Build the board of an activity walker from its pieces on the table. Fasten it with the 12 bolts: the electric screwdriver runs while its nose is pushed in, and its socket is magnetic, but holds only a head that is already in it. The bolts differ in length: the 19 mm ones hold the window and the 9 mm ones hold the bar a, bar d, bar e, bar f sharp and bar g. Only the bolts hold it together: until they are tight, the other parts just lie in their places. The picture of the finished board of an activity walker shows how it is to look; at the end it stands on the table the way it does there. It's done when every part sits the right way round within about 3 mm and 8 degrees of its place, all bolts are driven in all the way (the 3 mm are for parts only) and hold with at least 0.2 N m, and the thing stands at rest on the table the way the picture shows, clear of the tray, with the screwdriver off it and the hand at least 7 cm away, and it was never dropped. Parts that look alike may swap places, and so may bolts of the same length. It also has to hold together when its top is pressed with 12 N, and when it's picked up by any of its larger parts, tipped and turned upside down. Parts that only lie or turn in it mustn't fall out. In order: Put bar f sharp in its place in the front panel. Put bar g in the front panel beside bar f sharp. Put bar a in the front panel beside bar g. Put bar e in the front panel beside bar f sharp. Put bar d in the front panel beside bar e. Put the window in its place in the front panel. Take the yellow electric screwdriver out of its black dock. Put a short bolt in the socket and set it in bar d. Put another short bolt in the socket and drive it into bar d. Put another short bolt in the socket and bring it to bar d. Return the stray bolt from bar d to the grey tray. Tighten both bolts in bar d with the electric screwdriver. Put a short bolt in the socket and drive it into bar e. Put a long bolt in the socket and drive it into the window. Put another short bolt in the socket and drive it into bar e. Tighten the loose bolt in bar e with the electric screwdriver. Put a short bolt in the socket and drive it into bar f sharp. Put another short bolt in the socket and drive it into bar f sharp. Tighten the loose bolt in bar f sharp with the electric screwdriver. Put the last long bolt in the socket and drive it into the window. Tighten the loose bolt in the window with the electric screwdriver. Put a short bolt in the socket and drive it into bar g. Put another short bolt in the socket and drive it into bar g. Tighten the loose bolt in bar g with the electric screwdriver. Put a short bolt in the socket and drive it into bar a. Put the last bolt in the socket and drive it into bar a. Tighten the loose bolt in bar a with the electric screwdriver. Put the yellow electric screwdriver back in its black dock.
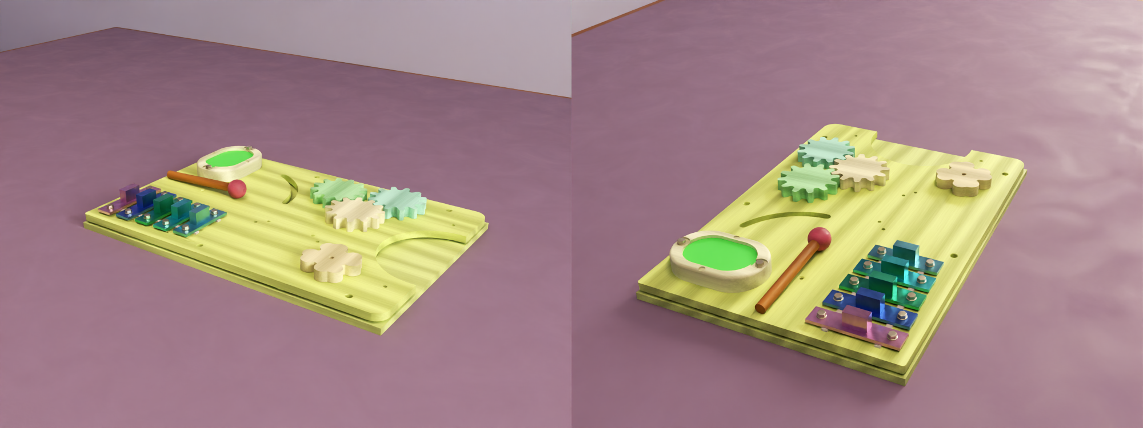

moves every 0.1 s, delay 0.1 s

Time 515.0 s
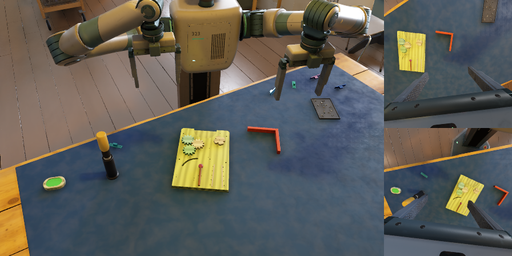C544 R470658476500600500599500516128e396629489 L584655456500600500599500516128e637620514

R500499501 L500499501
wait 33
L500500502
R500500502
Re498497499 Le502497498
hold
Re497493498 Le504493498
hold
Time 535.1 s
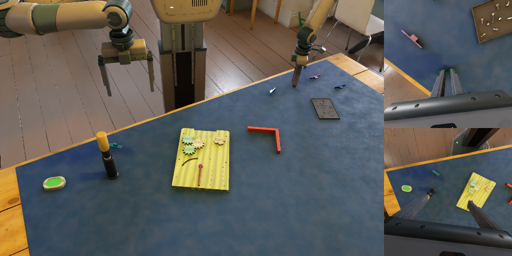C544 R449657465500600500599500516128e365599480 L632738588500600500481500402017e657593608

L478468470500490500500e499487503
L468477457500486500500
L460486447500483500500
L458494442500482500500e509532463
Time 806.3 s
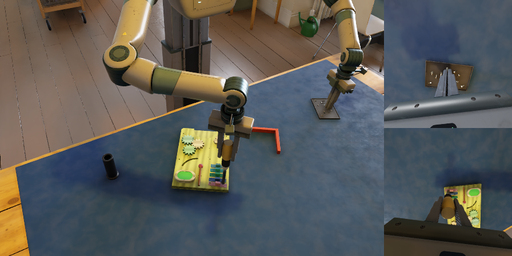C544 R527698428499600500406499534034e448624456 L661741541492600497527500404002e664637620

hold
R500499501
R499499501
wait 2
R499499501
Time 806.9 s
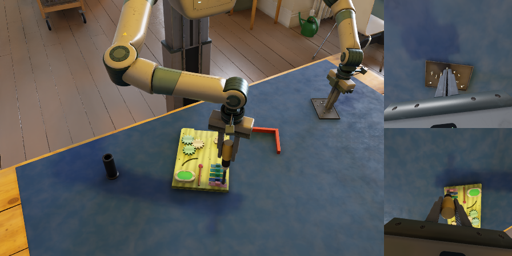C544 R528698428499600500406499534034e448624456 L661741541492600497527500404002e664637620

hold
R499500501
hold
R498501500
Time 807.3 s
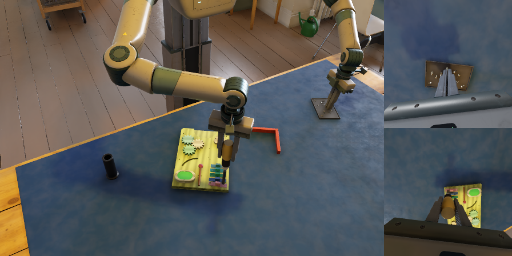C544 R528698428499600500406499534034e448624456 L661741541492600497527500404002e664637620

R499498501
hold
hold
hold
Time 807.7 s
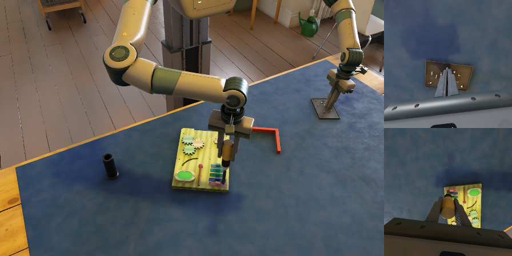C544 R528698428499600499406499534034e448624456 L661741541492600497527500404002e664637620

hold
hold
hold
hold
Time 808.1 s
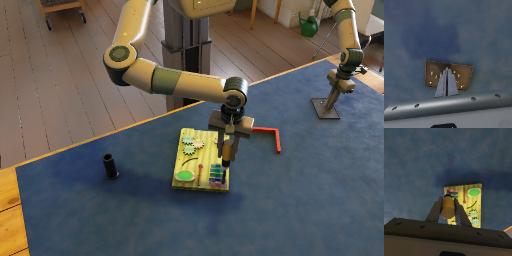C544 R528698428499600500406499534034e448624456 L661741541492600497527500404002e664637620

R499498500
hold
hold
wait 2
R497497501
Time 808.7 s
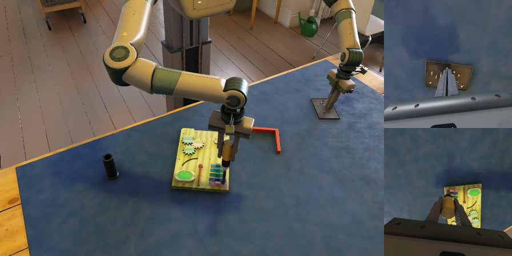C544 R528698428499600500406499534034e448624456 L661741541492600497527500404002e664637620

R496495502
hold
R498495501
hold
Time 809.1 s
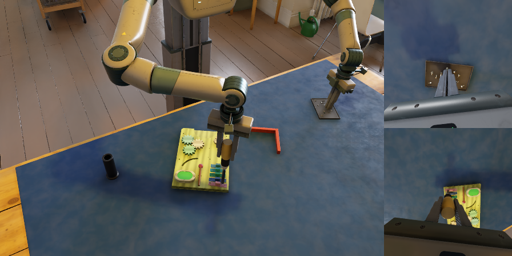C544 R527697428499600500406499533034e447624456 L661741541492600497527500404002e664637620

hold
R500498500
R500498500
hold
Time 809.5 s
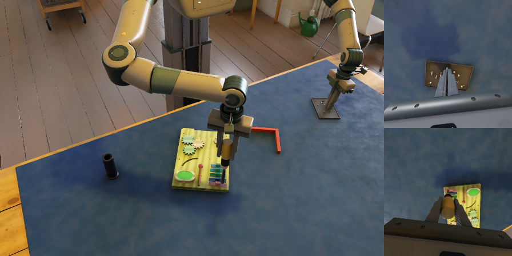C544 R527697428499600500406499534034e447624456 L661741541492600497527500404002e664637620

R500498500
R500499500
R500500500
hold
R500500501
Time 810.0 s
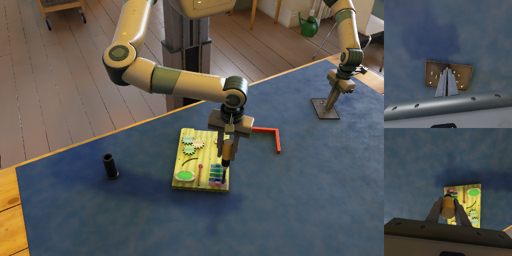C544 R527697428499600500406499534034e448624456 L661741541492600497527500404002e664637620

hold
R500500502
R499500501
hold
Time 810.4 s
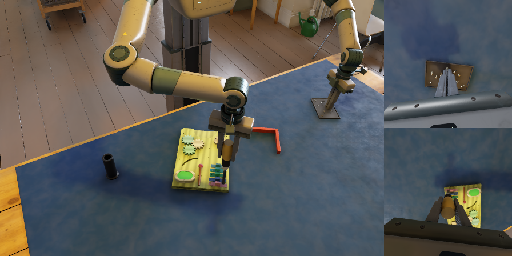C544 R528698428499600500406499534034e448624456 L661741541492600497527500404002e664637620

hold
R499498500
R499499500
R499499501
hold
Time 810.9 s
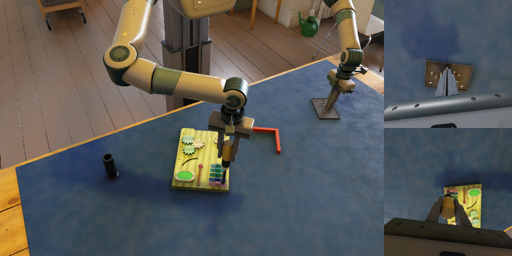C544 R528698428499600500406499534034e448624456 L661741541492600497527500404002e664637620

hold
hold
R498500501
hold
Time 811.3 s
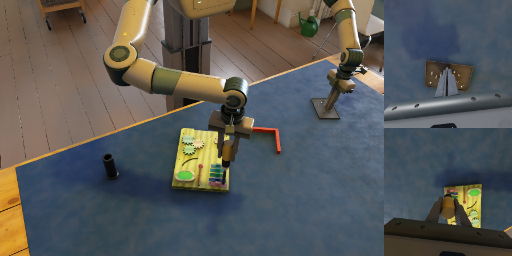C544 R528698428499600499406499534034e448624456 L661741541492600497527500404002e664637620

hold
R499498501
hold
hold
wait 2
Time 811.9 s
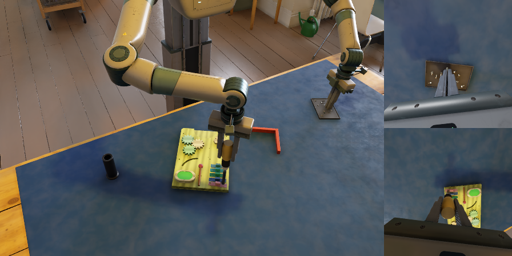C544 R527698428499600500406499534034e448624456 L661741541492600498527500404002e664637620

hold
hold
hold
hold
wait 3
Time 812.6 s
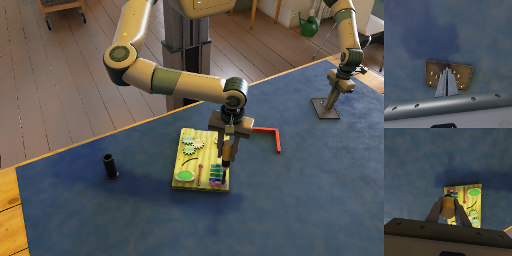C544 R527698428499600500406499534034e448624456 L661741541492600497527500404002e664637620

hold
R497497501
R496495501
hold
R498495500
hold
